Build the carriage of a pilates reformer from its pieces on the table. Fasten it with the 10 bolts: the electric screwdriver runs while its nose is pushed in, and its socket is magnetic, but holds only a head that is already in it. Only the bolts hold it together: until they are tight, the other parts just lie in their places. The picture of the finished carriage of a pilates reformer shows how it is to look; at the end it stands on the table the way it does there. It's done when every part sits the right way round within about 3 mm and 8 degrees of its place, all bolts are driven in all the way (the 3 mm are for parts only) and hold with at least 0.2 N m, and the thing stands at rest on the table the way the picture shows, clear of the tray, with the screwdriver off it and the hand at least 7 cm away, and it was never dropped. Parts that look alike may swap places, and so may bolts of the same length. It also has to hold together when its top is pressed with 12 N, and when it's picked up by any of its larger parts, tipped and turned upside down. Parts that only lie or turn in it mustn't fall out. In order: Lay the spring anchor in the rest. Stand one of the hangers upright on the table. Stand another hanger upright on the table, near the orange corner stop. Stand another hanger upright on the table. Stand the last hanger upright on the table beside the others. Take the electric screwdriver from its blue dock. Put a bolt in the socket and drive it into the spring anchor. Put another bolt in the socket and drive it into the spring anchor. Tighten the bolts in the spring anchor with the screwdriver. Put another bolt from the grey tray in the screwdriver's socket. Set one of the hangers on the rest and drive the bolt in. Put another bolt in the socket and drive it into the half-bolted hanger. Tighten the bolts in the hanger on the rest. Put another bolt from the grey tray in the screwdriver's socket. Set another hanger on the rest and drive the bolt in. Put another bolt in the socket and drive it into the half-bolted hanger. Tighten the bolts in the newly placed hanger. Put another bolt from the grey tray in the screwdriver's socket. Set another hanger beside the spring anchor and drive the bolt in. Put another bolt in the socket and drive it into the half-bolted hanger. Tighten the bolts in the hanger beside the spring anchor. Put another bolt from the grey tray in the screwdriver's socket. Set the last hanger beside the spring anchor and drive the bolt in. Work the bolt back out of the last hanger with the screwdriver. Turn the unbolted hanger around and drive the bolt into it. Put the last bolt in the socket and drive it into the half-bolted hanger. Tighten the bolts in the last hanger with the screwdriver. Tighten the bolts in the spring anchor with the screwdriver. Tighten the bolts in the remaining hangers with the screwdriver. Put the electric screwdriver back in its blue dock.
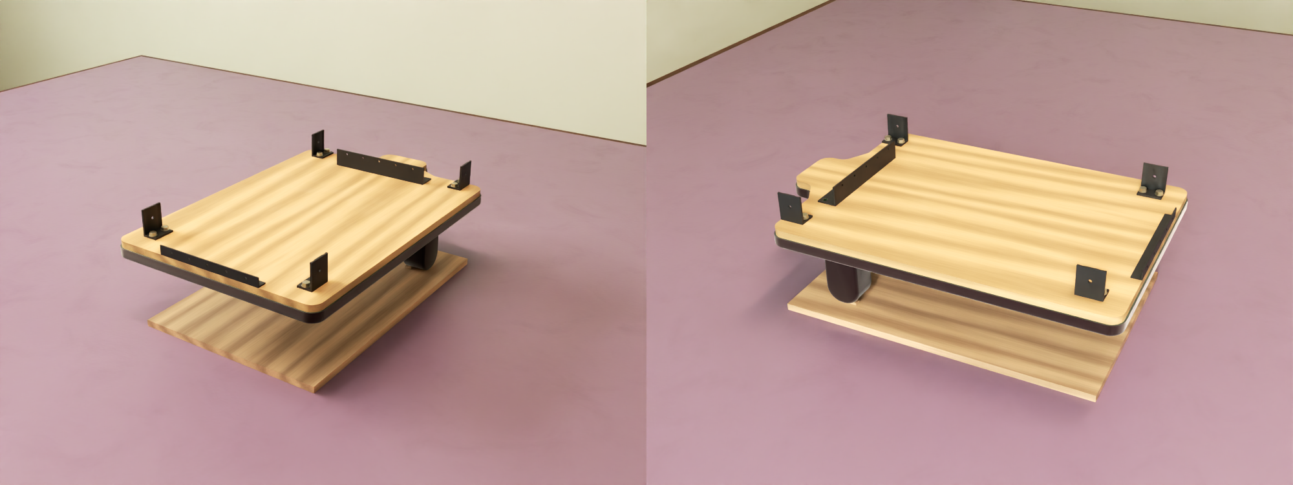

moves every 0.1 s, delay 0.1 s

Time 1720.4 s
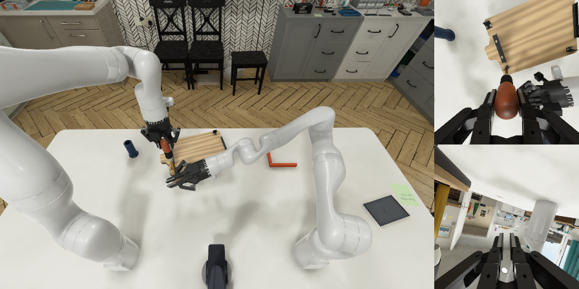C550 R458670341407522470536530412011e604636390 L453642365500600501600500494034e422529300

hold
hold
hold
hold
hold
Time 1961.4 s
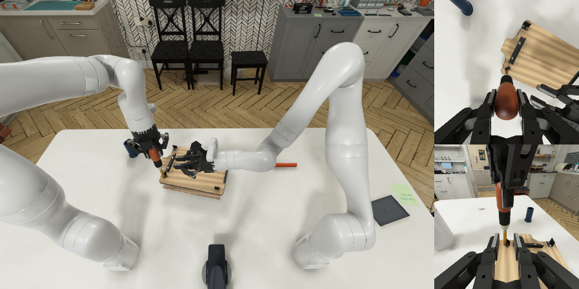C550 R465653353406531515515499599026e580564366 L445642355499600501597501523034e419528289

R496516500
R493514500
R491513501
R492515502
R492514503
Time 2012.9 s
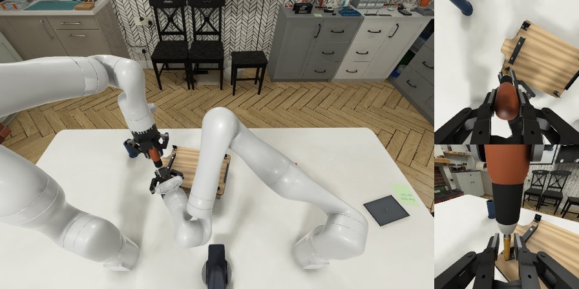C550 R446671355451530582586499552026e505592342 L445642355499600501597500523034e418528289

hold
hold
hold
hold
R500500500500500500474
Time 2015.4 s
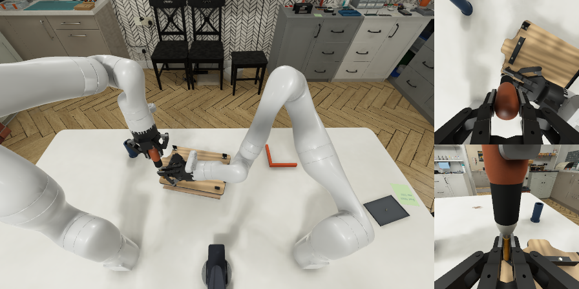C550 R446671356405530513513500599010e552582372 L445642355500600501597500523034e418528289

R501500501501488500500
R500500501500489500500
R500500500500490500500
R500500500500491500500
R500499500500491500500
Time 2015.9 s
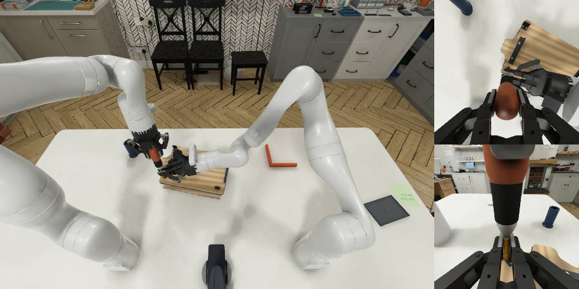C550 R446671356405530492492500600010e568587379 L445642355500600501597500523034e418528289

R501499501500492500500
R501500501501494500500
R501500501501495500500
R500500501500496500500e511513506
R501500502500496500500
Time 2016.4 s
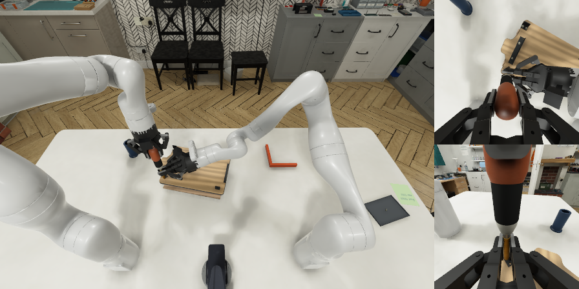C550 R446671356407530480479500598010e577594384 L445642355500600501597500523034e418528289

R500500502500497500500
R500500502500497501500
R500500502500496501500
R500500502501495500500e496497499
R499499502501495500500
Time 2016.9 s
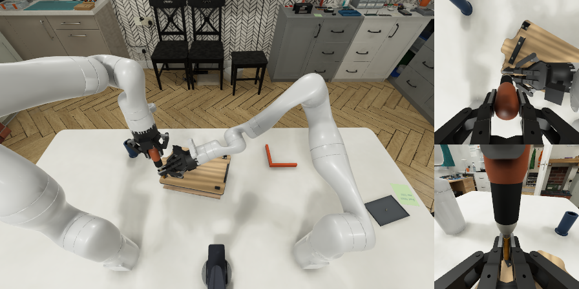C550 R446671356408530473472500596010e579597385 L445642355500600501597500523034e418528289

R499499502501494500500
R499499501500490500500
R500499501500488500500
R499499501501486500500
R499499501501484500500
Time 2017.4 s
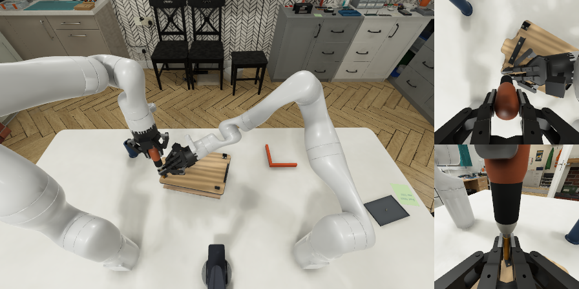C550 R446671356415530457455500589010e571592382 L445642355500600501597500523034e418528289

R499499501500483500500
R499499501500483500500
R499499500501486500500
R499499500500490500500
R499500500500494500500
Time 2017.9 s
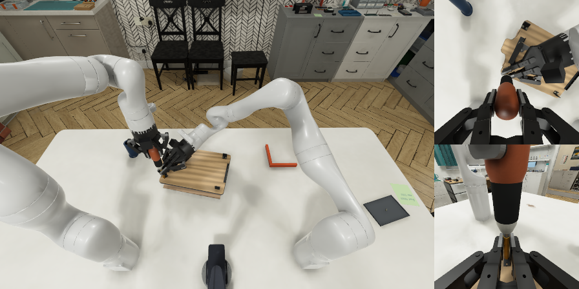C550 R446671357431530434431500572010e556596381 L445642355500600501597500523034e418528289

hold
hold
hold
hold
hold
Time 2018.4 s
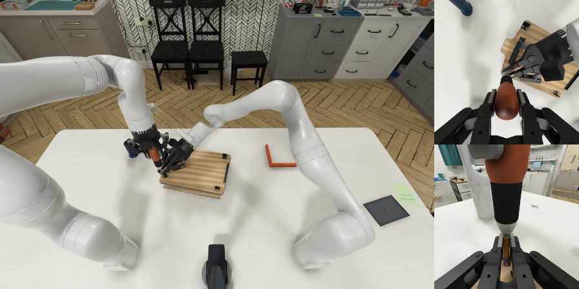C550 R446671357434530431428500569010e553598381 L445642355500600501597500523034e418528289

hold
hold
R499500500500500500516
hold
hold
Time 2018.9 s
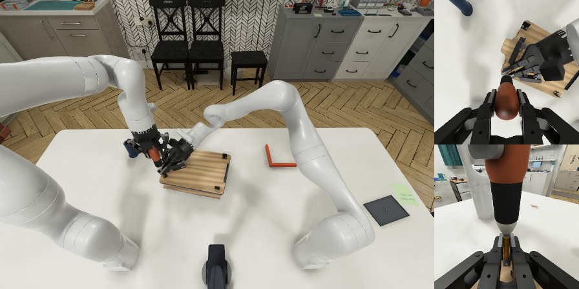C550 R446671357434530432428500570010e553598381 L445642355500600501597500523034e418528289

hold
hold
hold
hold
hold
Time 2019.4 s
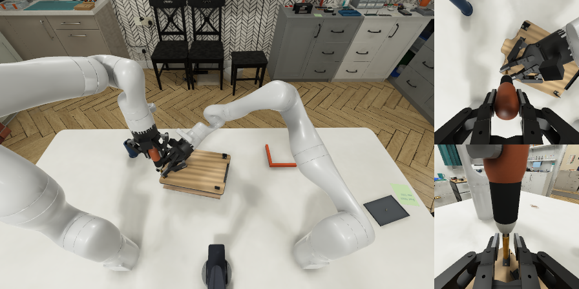C550 R446671357434530432428500570026e553598381 L445642355500600501597500523034e418528289

hold
hold
hold
hold
hold
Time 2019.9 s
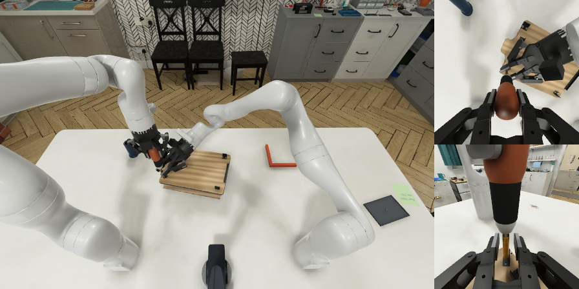C550 R446671357434530432428500570026e553598381 L445642355499600501597500523034e418528289

hold
hold
R500500500500503500500e508499502
R500500500500507500500
R500499501500511500500
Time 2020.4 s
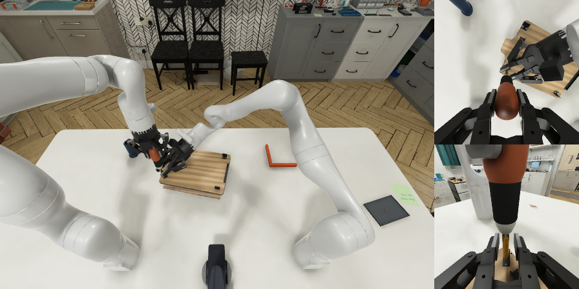C550 R446671356433530433429500571026e554598381 L445642355500600501597500523034e418528289

R500499501500515501500
R500500500500517500500
R501501500500518500500
R500498500501517500500
R502501501501516499500e533507508
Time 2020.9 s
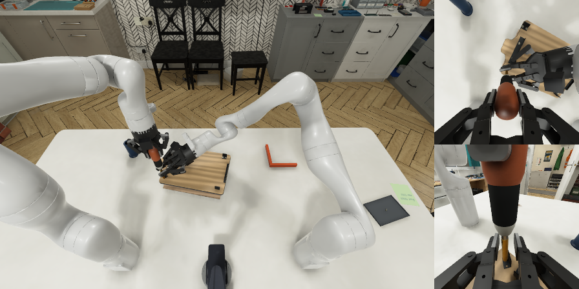C550 R446671356416530455453499588026e566593382 L445642355500600501597500523034e418528289

R501500500500513500500
R502501500500510500500
R501499500500508500500
R501500500500507500500
R501501500500506500500e514519506
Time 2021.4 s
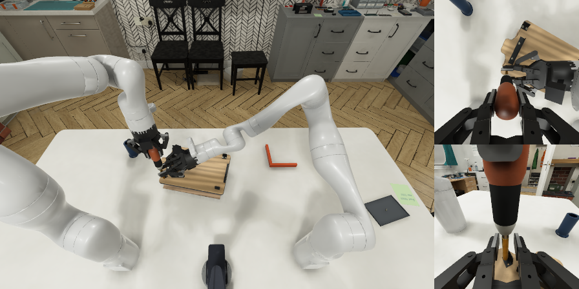C550 R446671356409530473471499596026e580599386 L445642355499600501597500523034e418528289

R501500500500505500500
R500499499500504500500e506509503
R500500500500504500500
R500500499499504500500e496494498
R500500500500504500500
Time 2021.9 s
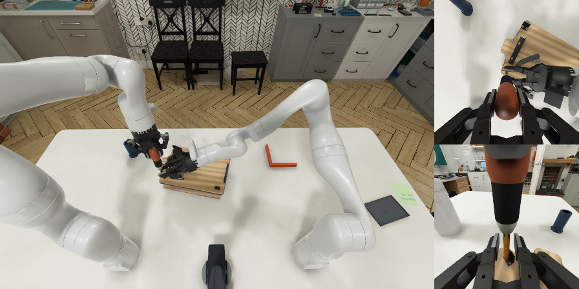C550 R446671356407530480479499598026e585605388 L445642355499600501597500523034e418528289

R500500499500504500500
R499498500500506500500
R500500500500507500500
R500500501500507500500
R500501501500509500500
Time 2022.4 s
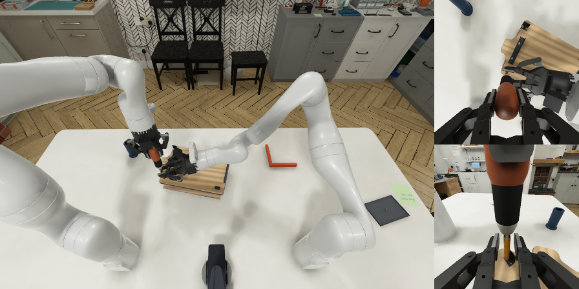C550 R447671356405530489489500599026e577595384 L445642355499600501597500523034e418528289

R500499500501511500500
R500500500501512500500
R499500501500513500500
R499501500500514500500
R499500499500515500500
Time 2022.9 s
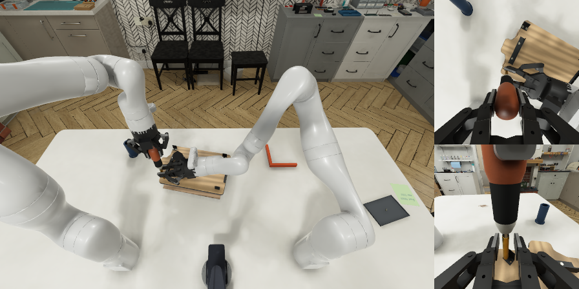C550 R447671356405530508509500600026e563586378 L445642355499600501597500523034e418528289

R500500499500515500500
R499499499500516500500
R499500499500517500500
R499500498500517500500
R499501499500517500500
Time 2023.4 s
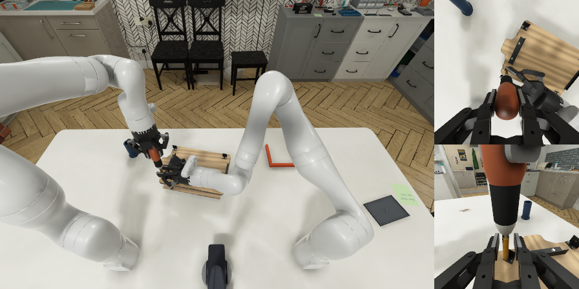C550 R447670356410530532533500594026e543585370 L445642355499600501597500523034e418528289

R498500499500518500500
R498500499500518500500e457513478
R498501498500518500500
R499501499500519500500
R498500498500519501500
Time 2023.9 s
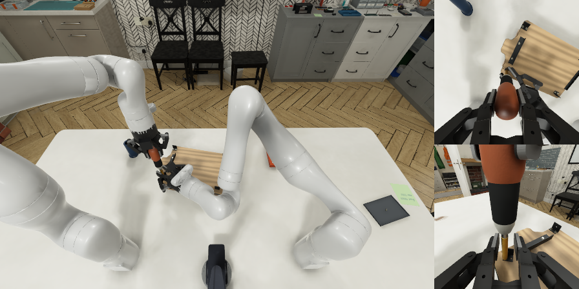C550 R447671356426531560563499578026e523589360 L445642355499600501597500523034e418528289

R498501498500519501500
R498500498500518500500
R499500498500516500500e475504473
R499501498500512500500e481500475
R498500498500507501500
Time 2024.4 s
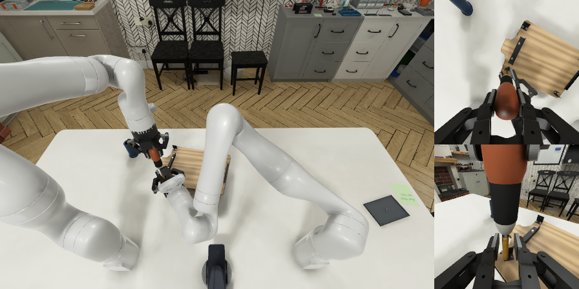C550 R447671355448531579583499555026e507593346 L445642355499600501597500523034e418528289

R499499500500504501500
hold
hold
hold
hold
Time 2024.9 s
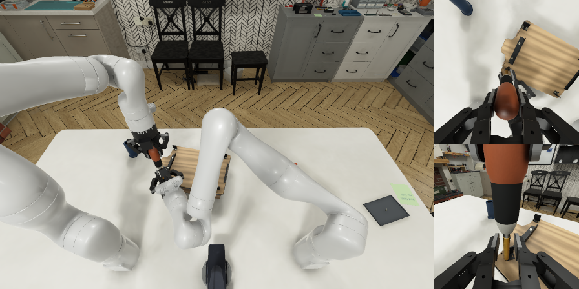C550 R447671355451530582586499551026e504593342 L445642355499600501597500523034e418528289

hold
hold
hold
hold
hold
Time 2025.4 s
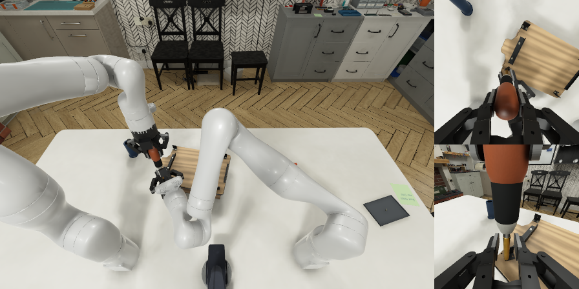C550 R446671355451530582586499551026e504593342 L445642355499600501597500523034e418528289

hold
hold
hold
hold
hold
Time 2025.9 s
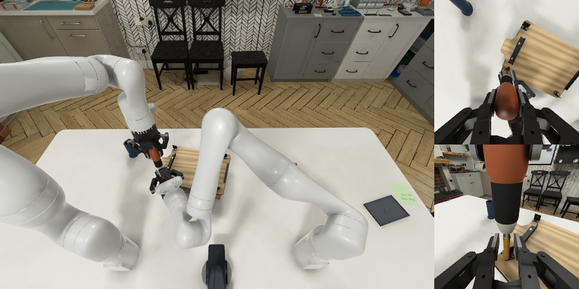C550 R446671355451530582586499551026e504593342 L445642355499600501597500523034e418528289

hold
hold
hold
hold
hold
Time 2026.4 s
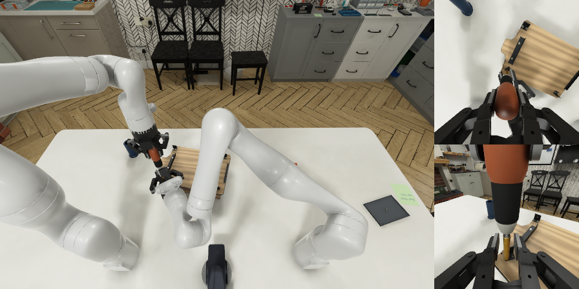C550 R446671355451530582586499551026e504593342 L445642355499600501597500523034e418528289

hold
hold
hold
hold
hold
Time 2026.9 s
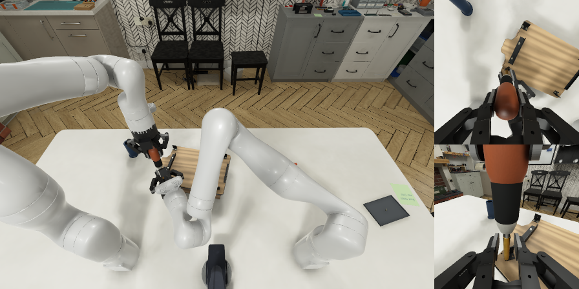C550 R446671355451530582586499551026e504593342 L445642355499600501597500523034e418528289

hold
hold
hold
hold
hold
